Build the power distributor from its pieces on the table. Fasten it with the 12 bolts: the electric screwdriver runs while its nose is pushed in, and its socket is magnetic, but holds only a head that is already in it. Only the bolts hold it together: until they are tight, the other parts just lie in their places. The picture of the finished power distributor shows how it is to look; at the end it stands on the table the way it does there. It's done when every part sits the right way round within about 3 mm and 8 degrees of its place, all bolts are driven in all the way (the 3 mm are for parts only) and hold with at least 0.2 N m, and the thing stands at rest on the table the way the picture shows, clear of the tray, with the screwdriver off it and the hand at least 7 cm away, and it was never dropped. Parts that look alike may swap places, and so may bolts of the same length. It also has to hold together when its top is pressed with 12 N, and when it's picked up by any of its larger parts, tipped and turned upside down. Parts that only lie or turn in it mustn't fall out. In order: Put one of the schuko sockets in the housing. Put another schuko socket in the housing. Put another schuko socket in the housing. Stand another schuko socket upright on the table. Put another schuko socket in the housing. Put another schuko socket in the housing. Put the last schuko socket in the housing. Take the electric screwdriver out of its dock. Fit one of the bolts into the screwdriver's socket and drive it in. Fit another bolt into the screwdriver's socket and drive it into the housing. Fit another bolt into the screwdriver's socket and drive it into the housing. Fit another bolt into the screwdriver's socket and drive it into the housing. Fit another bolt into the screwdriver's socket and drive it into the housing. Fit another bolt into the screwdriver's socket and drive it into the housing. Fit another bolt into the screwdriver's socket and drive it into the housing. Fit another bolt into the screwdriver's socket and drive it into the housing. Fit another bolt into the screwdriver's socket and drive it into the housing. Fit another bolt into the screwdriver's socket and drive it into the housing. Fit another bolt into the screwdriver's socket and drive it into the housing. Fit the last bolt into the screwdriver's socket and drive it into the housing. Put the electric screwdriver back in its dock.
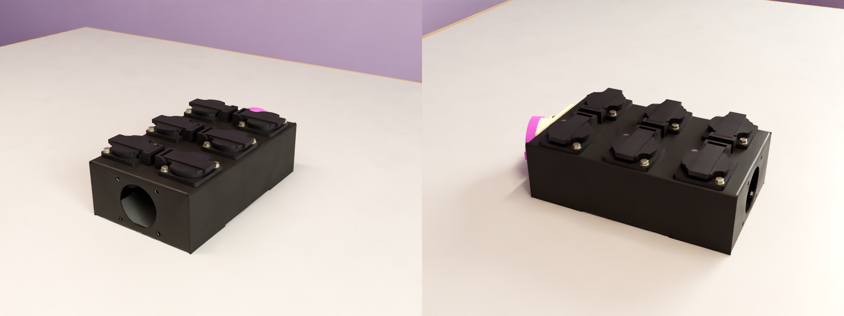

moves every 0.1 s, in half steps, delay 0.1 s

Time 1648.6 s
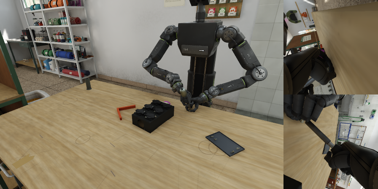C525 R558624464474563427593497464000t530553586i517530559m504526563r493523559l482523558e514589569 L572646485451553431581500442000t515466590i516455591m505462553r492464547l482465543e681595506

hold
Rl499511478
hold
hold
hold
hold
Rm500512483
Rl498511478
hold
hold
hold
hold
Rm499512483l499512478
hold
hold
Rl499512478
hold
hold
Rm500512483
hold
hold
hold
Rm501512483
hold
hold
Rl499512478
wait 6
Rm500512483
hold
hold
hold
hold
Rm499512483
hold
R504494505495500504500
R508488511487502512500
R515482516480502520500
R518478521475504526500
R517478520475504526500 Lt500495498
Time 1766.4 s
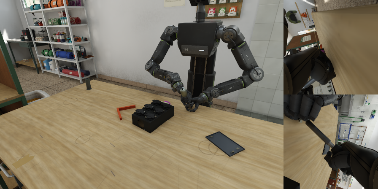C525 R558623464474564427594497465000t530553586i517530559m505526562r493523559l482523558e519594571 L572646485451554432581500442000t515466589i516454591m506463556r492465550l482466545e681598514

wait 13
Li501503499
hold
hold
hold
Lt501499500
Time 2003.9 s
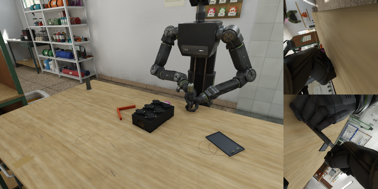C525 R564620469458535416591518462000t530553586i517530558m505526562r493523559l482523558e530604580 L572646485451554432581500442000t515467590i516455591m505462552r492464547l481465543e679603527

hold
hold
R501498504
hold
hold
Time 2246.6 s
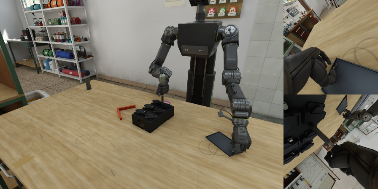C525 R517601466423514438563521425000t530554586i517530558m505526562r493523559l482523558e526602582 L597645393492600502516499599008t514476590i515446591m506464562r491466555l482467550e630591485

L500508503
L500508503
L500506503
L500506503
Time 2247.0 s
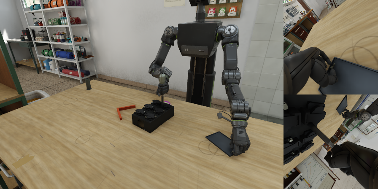C525 R517601466423514438563521425000t530554586i517530558m505526562r493523559l482523558e526602582 L597646393492600502516499599008t514476590i515446591m506464562r491466555l482467550e629590485

R500498503 L500498503
hold
hold
Li499499501
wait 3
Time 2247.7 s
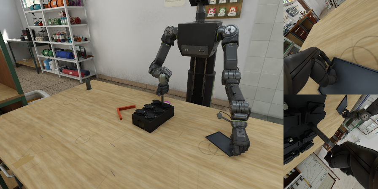C525 R517601466423514438563520425000t530554586i517530558m505526562r493523559l482523558e526602582 L597646393492600502516499599008t514476590i515446591m506464562r491466555l482467550e629590485

R501498502
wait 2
L502498503
L503498508
L503498510
L502500513
L501498512
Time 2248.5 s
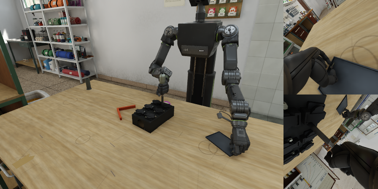C525 R517601466423514438563521425000t530554586i517530558m505526562r493523559l482523558e526602582 L597646394492600502516499599009t514476590i514445592m506464562r491466555l482467550e630592486

L501498512
L501498512
L502498513
L502498513
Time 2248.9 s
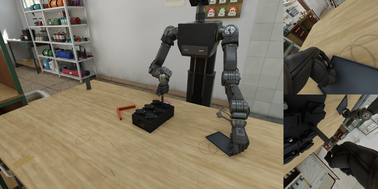C525 R517601466423514438563521425000t530554586i517530558m505526562r493523559l482523558e526602582 L597646396492600502516499599009t514476590i514445592m506464562r491466555l482467550e630593488

L502498513i500501500
L502498513
L504498512
L503498510
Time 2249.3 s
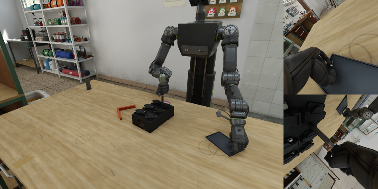C525 R517601466423514438563521425000t530554586i517530558m505526562r493523559l482523558e526602582 L598646398492600502516499599009t514476590i514446592m506464562r491466555l482467550e631595490

L501498512
L501500512
hold
Ri500507489
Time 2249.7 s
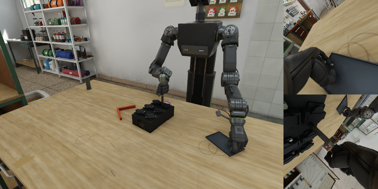C525 R517601466423514438563521425000t530554586i517530558m505526562r493523559l482523558e526602582 L598646399492600502516499599009t514476590i514446592m506464562r491466555l482467550e632596491

hold
hold
hold
hold
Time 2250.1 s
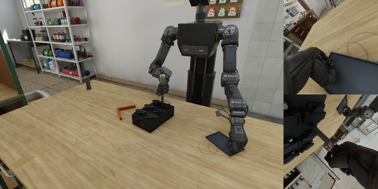C525 R517601466423514438563521425000t530554586i517531558m505526562r493523559l482523558e526602582 L598647399492600502516499599009t514476590i514446592m506464562r491466555l482467550e632596491

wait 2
Lt500499501i500501500
L504488499t500498500i500503499l500500499
L506474495t500499500i500502499l500501500
L514466489
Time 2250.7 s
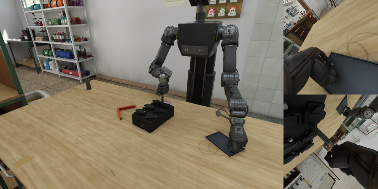C525 R517601466423514438563521425000t529554586i517531558m505526562r493523559l482523558e526602582 L598646399492600502516499599007t514475590i515447592m506464562r491467555l482467550e632596491

L520464487t501496498i501504498m500500499r500500499l500500499
L520474490t501492496i502508496m500500497r500500498l500500498
Lt501488495i502511495r500500497l501500498
Lt501491497m500500497l501500498
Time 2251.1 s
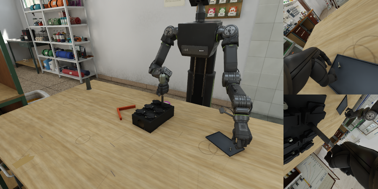C525 R517601466423514438563521425000t529554586i517531558m505526562r493523559l482523558e526602582 L601641397492600502516499599000t515469588i516453589m506464560r491467554l482467549e633595490

L501496502t499505504i498493504m500500502r500500502l500500501
Lm500500502r500500502
Li499493503l500500502
Lt500503501m500500502r500499501
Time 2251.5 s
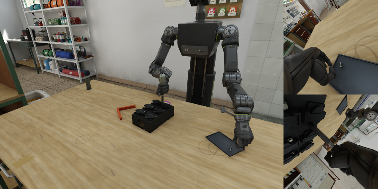C525 R517601466423514438563521425000t529554586i517531558m505526562r493523559l482523558e526602582 L601641397492600502516499599002t514471590i515450591m506464561r491467555l482468549e633595490

hold
hold
hold
hold
hold
hold
hold
Rr498514486
hold
hold
hold
Ri501507488
hold
hold
hold
Ri500507488
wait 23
L500496503498492501500
L499496506500478503500
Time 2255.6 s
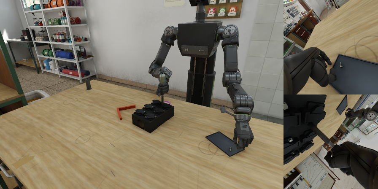C525 R517601466423514438563521425000t530554586i517531558m505526562r493523559l482523558e526602582 L601640397492600502513500599004t515472591i515448591m506464563r491466555l482468550e633595490

L496496508499460506500e493504508
L494496512499444506500e498504504
L495496514499432508500e497502502
L494496512497428510500e487498500
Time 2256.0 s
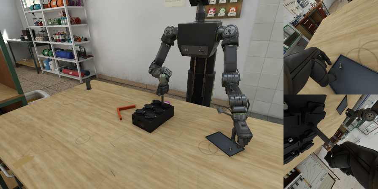C525 R517601466423514438563521425000t530554586i517531558m505526562r493523559l482523558e526602582 L600640398489599499486500599004t515472591i515448591m506464563r491466555l482468550e633596491

L492496513496426511500
L492494513496424508500
L492494513495424506500
L492494513495428506500
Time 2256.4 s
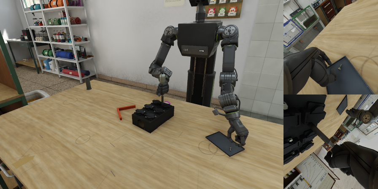C525 R517601466423514438563521425000t530554586i517531558m505526562r493523559l482523558e526602582 L599640400485598490441500581004t515472591i515448591m506464563r491466555l482468550e627595492

L494496512494438505500
L496498511495452504500
L498500507497470502500
hold
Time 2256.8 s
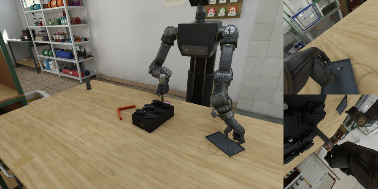C525 R517601466423514438563521425000t530554586i517531558m505526562r493523559l482523558e526602582 L598640401487598484422500563004t515472591i515448591m506464563r491466555l482468550e620593491

Rr499515486 L500500503
L501502504
hold
hold
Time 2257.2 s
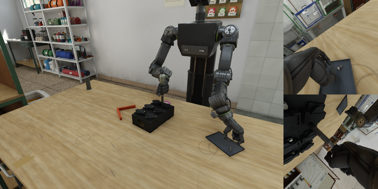C525 R517601466423514438563521425000t530554586i517531558m505526562r493523559l482523558e526602582 L598640401487598483421500562004t515472591i515448591m506464563r491466555l482468550e620592491

Rm499513487 L501498502
hold
Rr498514486
hold
hold
hold
Rm500513487
hold
hold
hold
hold
hold
hold
hold
hold
Rr498514486
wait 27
L499502498
L496504498
L495506496
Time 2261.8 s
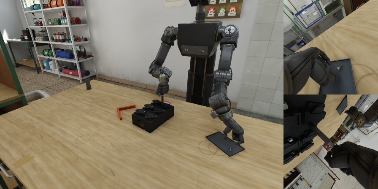C525 R517601466423514438563521425000t530554586i517531558m505526562r493523559l482523558e526602582 L598641400487598484421500562004t515472591i515448591m506464563r491466555l482468550e619592491

L495506496
L495506494
L496508495
L496508495
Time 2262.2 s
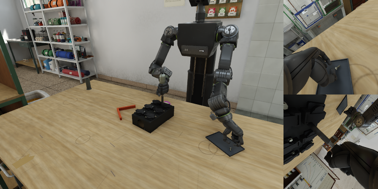C525 R517601466423514438563521425000t530554586i517531558m505526562r493523559l482523558e526602582 L597642399487598484421500562004t515472591i515448591m506464563r491466555l482468550e619590489

L495508496
L495508496
L495508496
L495508496
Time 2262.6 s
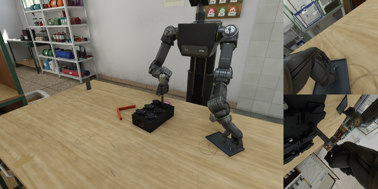C525 R517601466423514438563521425000t530554586i517531558m505526562r493523559l482523558e526602582 L596644398487598484421500562004t515472591i515448591m506464563r491466555l482468550e618588487

L496506498
L499508498500498500500
L500506500
L501506502
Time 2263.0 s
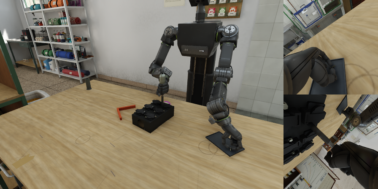C525 R517601466423514438563521425000t530554586i517531558m505526562r493523559l482523558e526602582 L595646397487598484421500562004t515472591i515448591m506464563r491466555l482468550e617586485

L501506504
L502506503
L501506502
L501506502
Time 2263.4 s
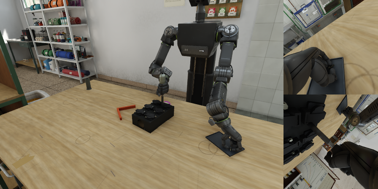C525 R517601466423514438563521425000t530554586i517531558m505526562r493523559l482523558e526602582 L595647397487598484421500561004t515472591i515448591m506464563r491466555l482468550e616585485

L502498503
L502496503
hold
hold
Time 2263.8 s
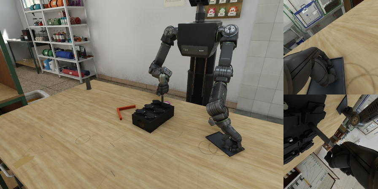C525 R517601466423514438563521425000t530554586i517531558m505526562r493523559l482523558e526602582 L595647397487598483421500561004t515472591i515449591m506464563r491466555l482468550e616585485

Li499500501
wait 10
Li500500499
hold
hold
hold
hold
hold
hold
hold
hold
hold
L500498503
L498496504t500497498i500502499m500500499r500500499
L498490507t501494497i501505498m500500497r500500497l500500498
L498496507t501493497i501506498
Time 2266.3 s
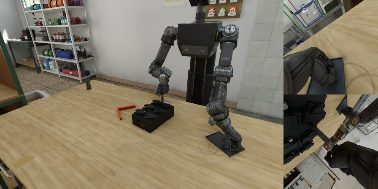C525 R517601466423514438563521425000t530554586i517531558m505526562r493523559l482523558e526602582 L595647397487598484421500561000t515470589i515450590m506464562r491466554l482467549e616585485

Lm500500497l501500498
L502498503t500497499i500503499m500500497r500500498l501499498
Lt499499500r500500498
Lt499500501i500501501m500500497r500500498l500500498
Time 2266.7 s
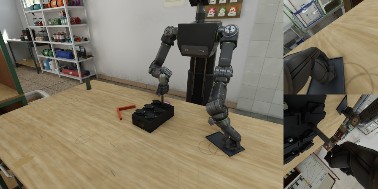C525 R517601466423514438563521425000t530554586i517531558m505526562r493523559l482523558e526602582 L595647397487598483421500561000t515465588i516455589m506464558r491466552l483467547e616585485

Lt500499500i500501500r500500498l500500498
Lt500498500i500502500m500500498r500500498
Lt499504502i499496502m499500503r500500502l500500502
hold
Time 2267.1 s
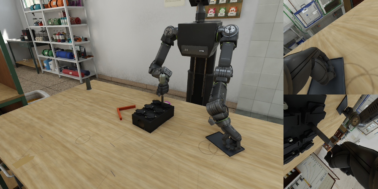C525 R517601466423514438563521425000t530554586i517531558m505526562r493523559l482523558e526602582 L595646397487598483421500561000t515466589i516453591m505464557r492466551l482467546e616586485

Lt500505502m500500503
Lt500504502m500500502r500500502l500500501
Lt500502501m500500502l500500501
L501498502498502501500r500500502l500500501
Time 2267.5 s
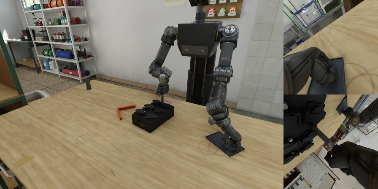C525 R517601466423514438563521425000t530554586i517531558m505526562r493523559l482523558e526602582 L595647397487598484421500561000t515471591i515451592m505464560r492466553l482467548e616586485

L500498503m500500502r500500502l500500501
Lt500499500l500500502
hold
L501498504
L501500504
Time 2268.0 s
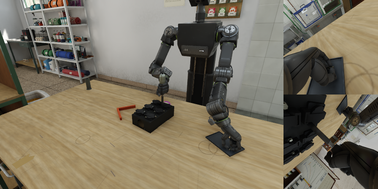C525 R517601466423514438563521425000t530554586i517531558m505526562r493523559l482523558e526602582 L595647398486598483422500562000t515470591i515451592m505464562r492466555l482467550e617586486

hold
L500502503
Rr498514485
L500502503
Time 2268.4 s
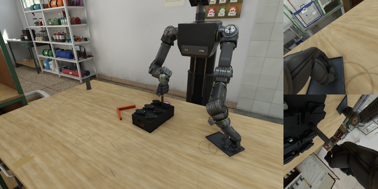C525 R517601466423514438563521425000t530554586i517531558m505526562r493523559l482523558e526602582 L595647398486598483422500562000t514470590i515451592m505464562r492466555l482467550e617586486

L501504504
L502498503t500501500
hold
hold
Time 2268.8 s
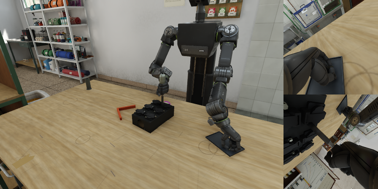C525 R517601466423514438563521425000t530554586i517531558m505526562r493523559l482523558e526602582 L595647398486598483422500562000t514470590i515451592m505464562r492466555l482467550e617586485

hold
hold
hold
hold
Lt500500501
Rr499514486
hold
L500498503
hold
Rr498514486
hold
hold
hold
Lt500501500
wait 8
Lt500497500i500504500
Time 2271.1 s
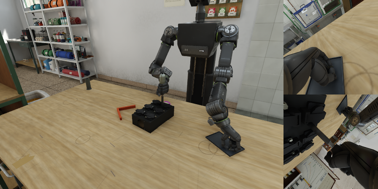C525 R517601466423514438563521425000t530554586i517531558m505526562r493523559l482523558e526602582 L595647398486598483422500562000t514470590i515451592m505464562r492466555l482467550e616586485

Lt500496500i501505500
Lt500496500i501505500
Lt500496500i501504499
L502500503t500499499i500502499
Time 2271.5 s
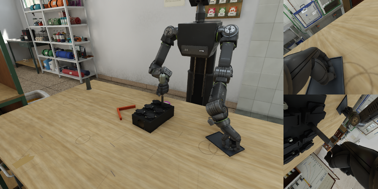C525 R517601466423514438563521425000t530554586i517531558m505526562r493523559l482523558e526602582 L595647398486598483422500562000t514467591i516455592m505464562r492466555l482467550e616586485

Lt501497497i501504497m500500498r500500498l500500498
L502500503m500500497
Lt501496498r500500497l501500498
Lt500495498i500504498m500500497l501500498
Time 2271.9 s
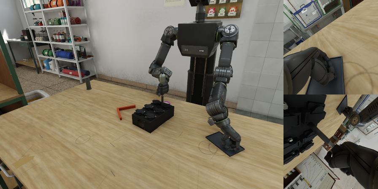C525 R517601466423514438563521425000t530554586i517531558m505526562r493523559l482523558e526602582 L595647398486598483422500562000t515467590i517456591m505464559r492466553l482467548e617586485

Li500505498m500500497r500500498
Lr500500498l500500498
Rr498514486 Lt501495498m500500497r500500498l500500498
Lr500500498
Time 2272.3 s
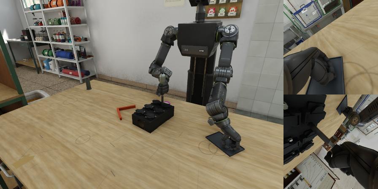C525 R517601466423514438563521425000t530554586i517531558m505526562r493523559l482523558e526602582 L595647398486598483422500562000t515467590i516456592m505464555r492466550l482467546e617586485

Lm500500498r500500498l500499498
Lm500499498r500499498
hold
Lr500499499l500499499
Lm500499499r500499499
L500496503t501496498i501504498l500499499
L500494503i501503498r500499499
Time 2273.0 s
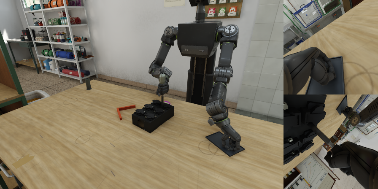C525 R517601466423514438563521425000t530554586i517531558m505526562r493523559l482523558e526602582 L595647398486598483422500562000t515467590i516456592m505462553r492465548l482465543e617586485

L500490503t500497498m500500501r500499500
L501486504m500501502l500501501
L505480506t500497499i500502499r500500501
L511474512m500500502r500501502l500501502
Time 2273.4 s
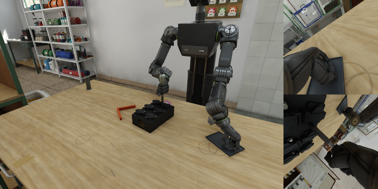C525 R517601466423514438563521425000t530554586i517531558m505526562r493523559l482523558e526602582 L594646398486598483422500562000t515467590i516456592m505463554r492464548l482465543e617587486

L518470517
L520472520
L518476517m500500501
L511484512
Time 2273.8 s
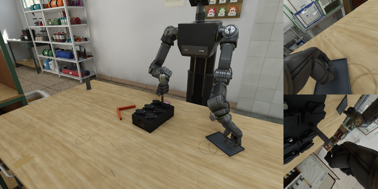C525 R517601466423514438563521425000t530554586i517531558m505526562r493523559l482523558e526602582 L597642400486598483422500562000t515467590i516455592m505462555r492465550l482466545e619592491

hold
Lr500500501
Lm500501501
Ll501500501
Lm500500501
